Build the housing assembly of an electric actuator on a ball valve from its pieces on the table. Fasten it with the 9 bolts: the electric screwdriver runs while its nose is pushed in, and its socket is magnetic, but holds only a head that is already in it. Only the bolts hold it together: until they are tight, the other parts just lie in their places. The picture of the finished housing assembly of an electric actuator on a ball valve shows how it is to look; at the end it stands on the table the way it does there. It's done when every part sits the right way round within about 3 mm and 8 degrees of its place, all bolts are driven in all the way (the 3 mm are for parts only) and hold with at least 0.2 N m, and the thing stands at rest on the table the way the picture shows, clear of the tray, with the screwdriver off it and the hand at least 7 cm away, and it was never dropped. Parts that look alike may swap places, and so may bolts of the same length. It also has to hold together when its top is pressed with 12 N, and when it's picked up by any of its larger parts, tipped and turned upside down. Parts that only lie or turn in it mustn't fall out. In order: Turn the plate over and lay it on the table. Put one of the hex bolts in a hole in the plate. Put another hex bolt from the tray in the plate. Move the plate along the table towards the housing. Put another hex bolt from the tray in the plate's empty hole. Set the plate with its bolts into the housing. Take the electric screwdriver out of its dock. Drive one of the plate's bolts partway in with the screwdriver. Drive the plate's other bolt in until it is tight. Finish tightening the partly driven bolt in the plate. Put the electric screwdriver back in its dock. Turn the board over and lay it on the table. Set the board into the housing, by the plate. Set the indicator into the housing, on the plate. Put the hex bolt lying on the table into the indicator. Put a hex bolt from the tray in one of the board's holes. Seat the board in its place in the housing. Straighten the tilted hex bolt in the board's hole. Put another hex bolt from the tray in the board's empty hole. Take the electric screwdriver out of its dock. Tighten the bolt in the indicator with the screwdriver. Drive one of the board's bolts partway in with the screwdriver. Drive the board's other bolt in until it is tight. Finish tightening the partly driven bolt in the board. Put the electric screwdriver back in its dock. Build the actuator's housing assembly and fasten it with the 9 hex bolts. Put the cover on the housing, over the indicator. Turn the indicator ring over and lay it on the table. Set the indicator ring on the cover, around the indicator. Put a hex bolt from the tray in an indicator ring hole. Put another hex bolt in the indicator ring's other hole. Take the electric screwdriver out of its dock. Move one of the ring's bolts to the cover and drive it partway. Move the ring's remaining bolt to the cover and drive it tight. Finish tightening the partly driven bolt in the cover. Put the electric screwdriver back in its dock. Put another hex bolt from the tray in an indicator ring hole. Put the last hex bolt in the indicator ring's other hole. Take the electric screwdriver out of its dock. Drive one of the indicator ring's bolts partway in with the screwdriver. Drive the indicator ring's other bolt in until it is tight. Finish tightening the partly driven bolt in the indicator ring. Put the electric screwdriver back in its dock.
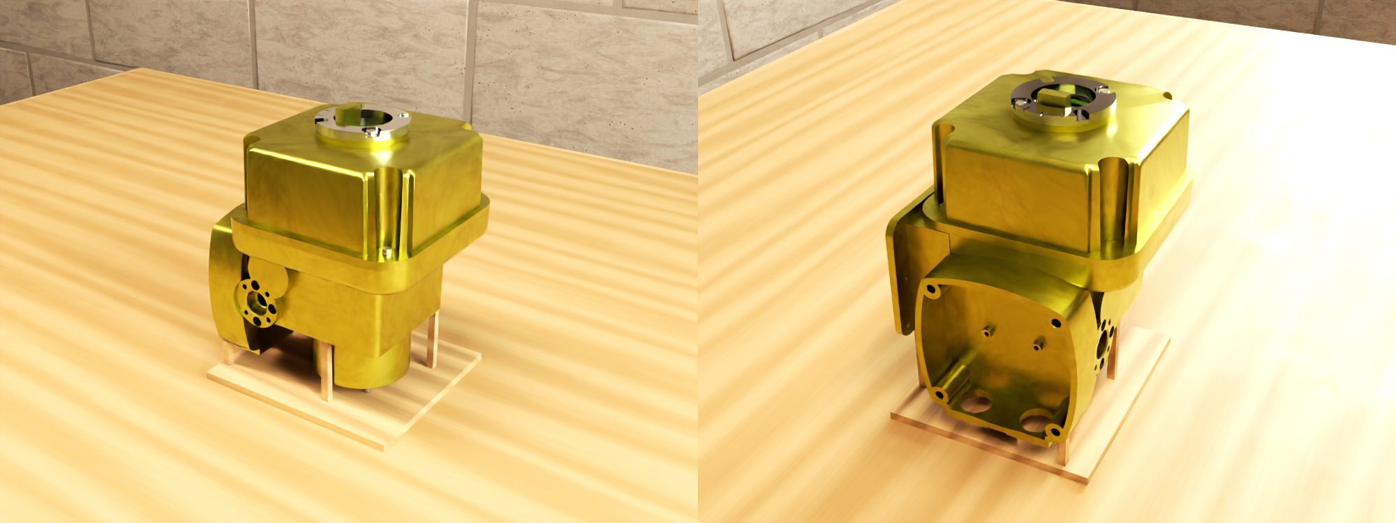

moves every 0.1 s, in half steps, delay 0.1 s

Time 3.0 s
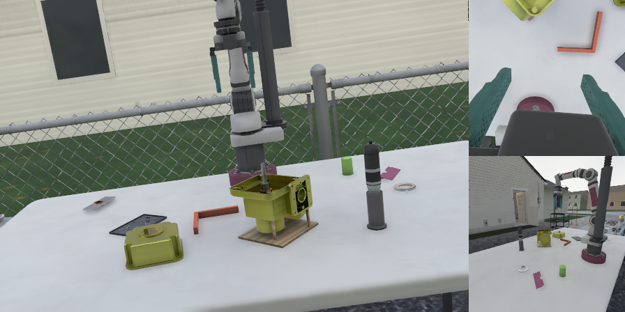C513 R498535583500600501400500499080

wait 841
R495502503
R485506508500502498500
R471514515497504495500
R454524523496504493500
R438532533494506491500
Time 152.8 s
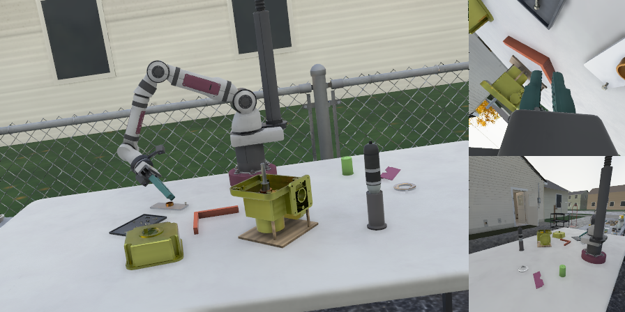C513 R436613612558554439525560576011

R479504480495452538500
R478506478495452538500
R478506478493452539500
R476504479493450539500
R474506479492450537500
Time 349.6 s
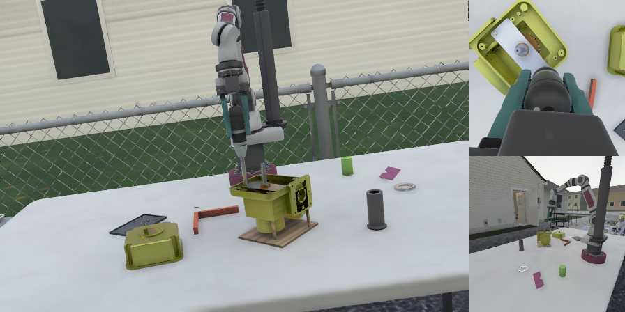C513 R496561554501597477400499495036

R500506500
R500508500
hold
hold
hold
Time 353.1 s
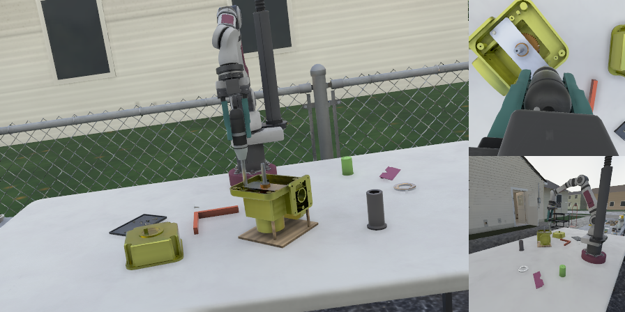C513 R496563554500597478400499495036

hold
hold
hold
hold
hold
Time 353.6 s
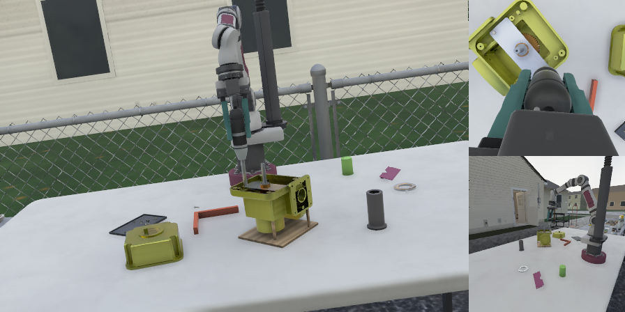C513 R496563554501597477400499495036

hold
hold
hold
hold
hold
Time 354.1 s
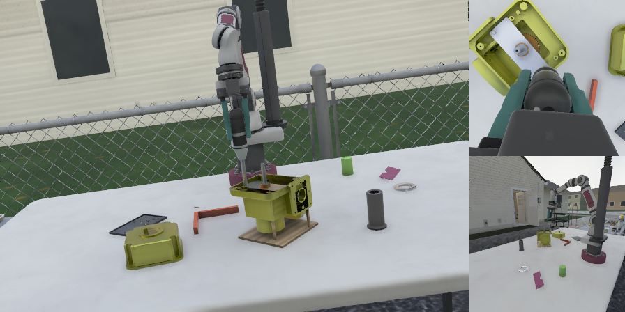C513 R496563554501597477400499495036

hold
R501506498
R501502498
R500498500
R500492500500500498500
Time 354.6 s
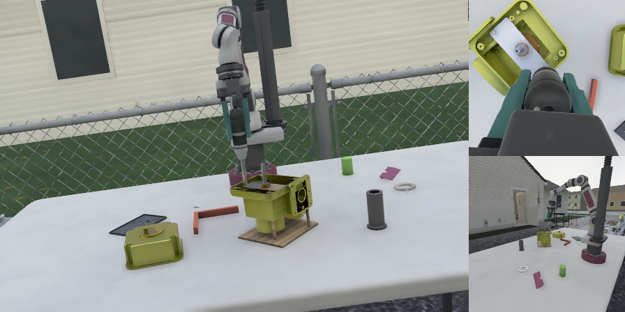C513 R496563554500598478400499495036

R501486498
R503478495
R507472488
R513474476
R524478461
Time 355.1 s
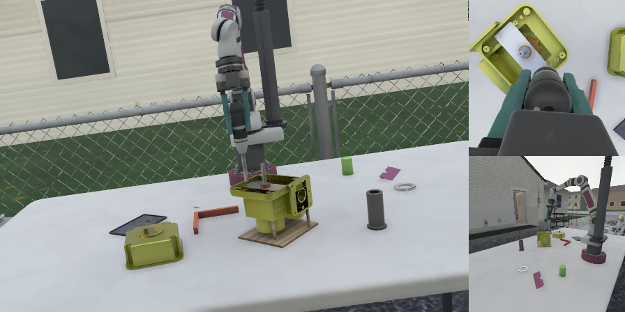C513 R497557551501598478400500495036

R537484450
R551492447
R562500450
R568504465498500499500
R566508484
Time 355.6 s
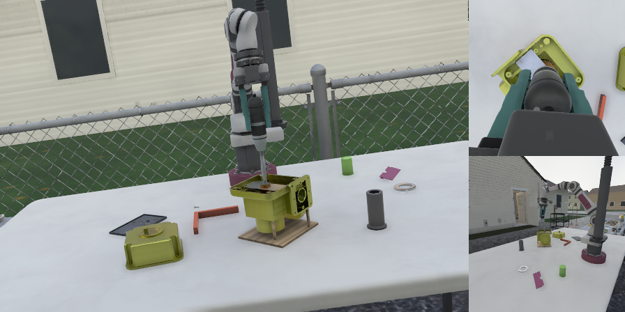C513 R510556539501598479400500495036

R555510499
R541512509
R525508510
R511504510
hold
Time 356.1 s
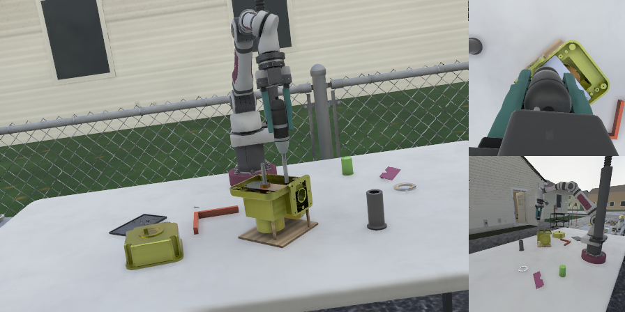C513 R521559540501597478400500495036

hold
hold
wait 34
R500500502
hold
R500500502
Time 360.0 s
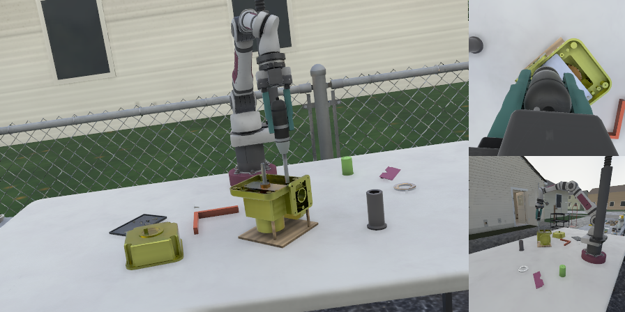C513 R522560541501597478400500495036

R500502502
R500504500
R500504500
R500504500
R500502500
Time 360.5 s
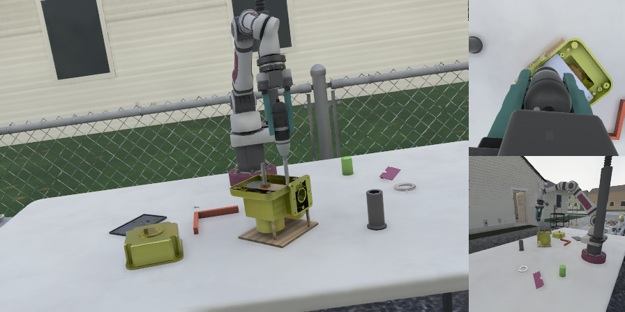C513 R522561541501597478400500495036

hold
R500500502
hold
R500498500
hold
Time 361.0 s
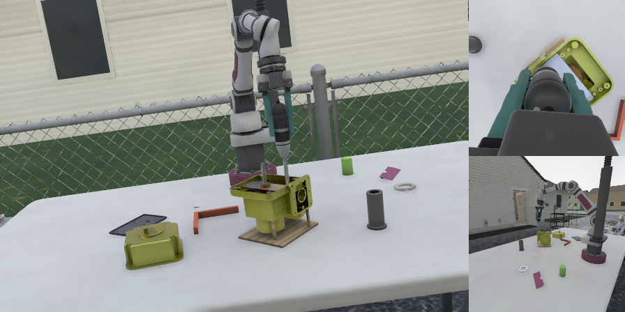C513 R522562541501597478400500495036

hold
R500500500
R500506500
R500510500
R500510500
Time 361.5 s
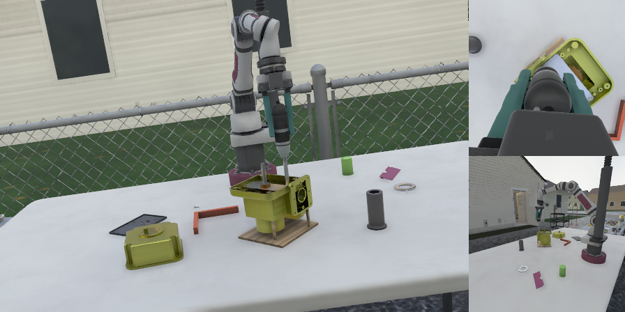C513 R522562541501597478400500495036

hold
R500508500
hold
hold
R500508500
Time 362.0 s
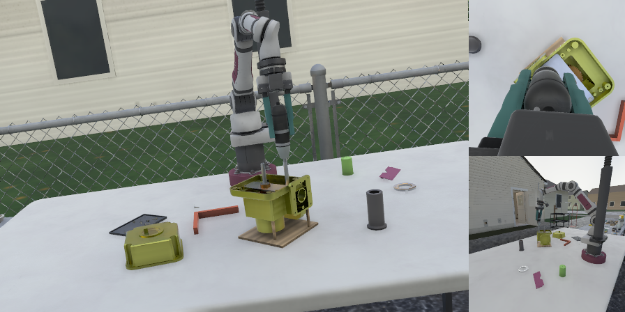C513 R521562541501597478400500495036

hold
R500510500
hold
hold
hold
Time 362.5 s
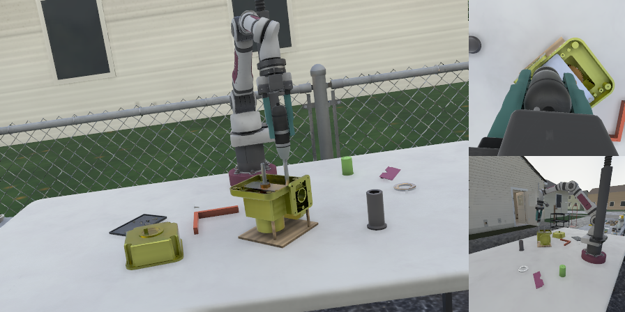C513 R521563541501597478400500495036

hold
hold
R500510500
hold
hold
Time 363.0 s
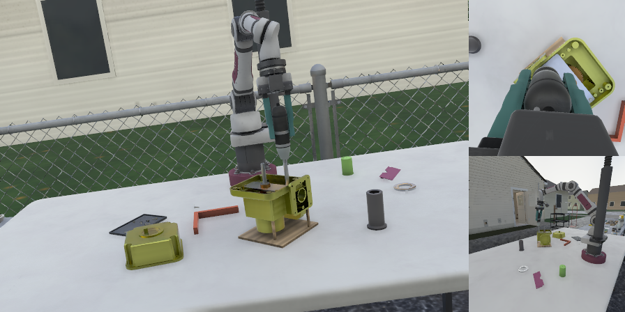C513 R521563541501597478400500495036

hold
hold
R500510500
hold
hold
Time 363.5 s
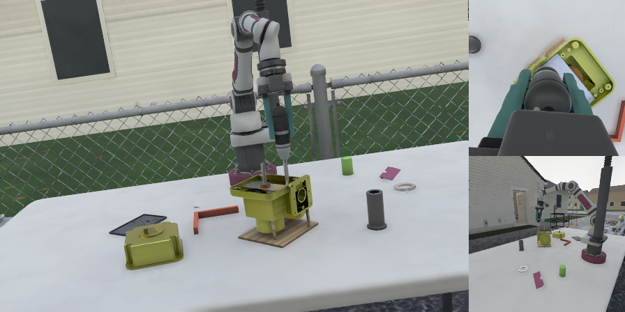C513 R522563541501597478400500495036

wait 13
R500508500
R500506500
R502502500
R502496500
R502490500
R502482501
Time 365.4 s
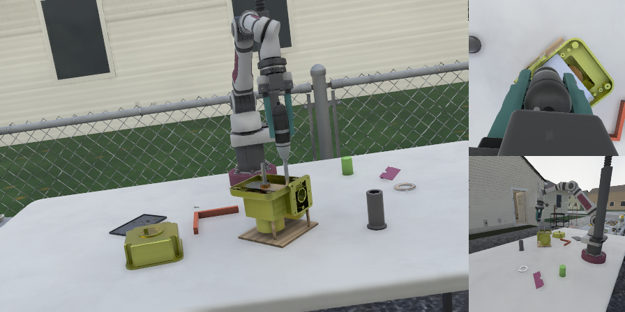C513 R522562541501597478400500495036

R508470500500498500500
R516466498500496500500
R532472496500492500500
R550480496500488500500
R570490493498484499500
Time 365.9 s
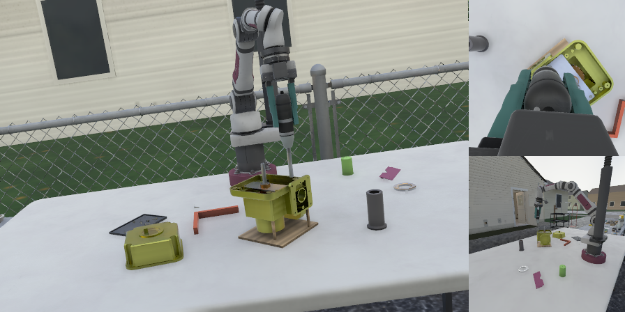C513 R526556540501598478400500492036

R584502492498480499500
R593516492500476500500
R597526493500476500500
R597530491498476499500
R592532490498476499500
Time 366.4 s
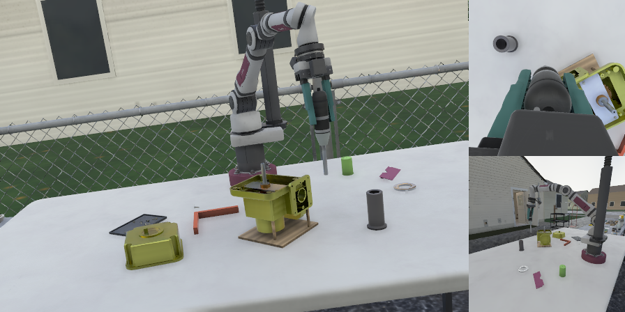C513 R549558539505598479404499473036

R584536492498478499500
R576542492498482499500
R560546494500486498500
R542552496500490498500
R526558498500494498500
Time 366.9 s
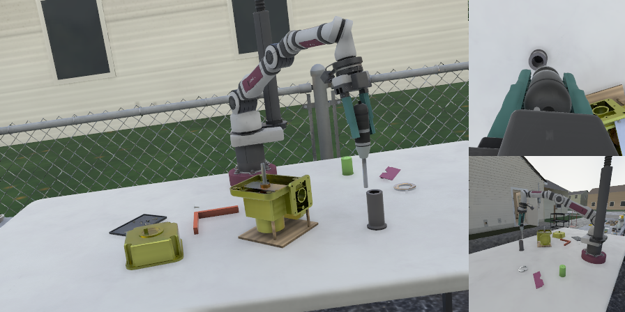C513 R572571537510597479411499455036

R510560498
R500556498
R498550500
R498542500
R498534500
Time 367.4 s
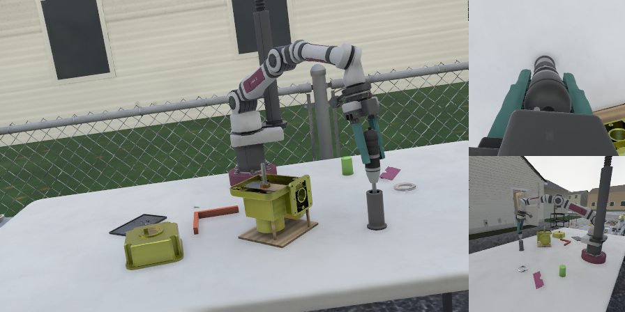C513 R574587537511597479412500453036

R498526500
R499520502
R500514502
R500506500
hold
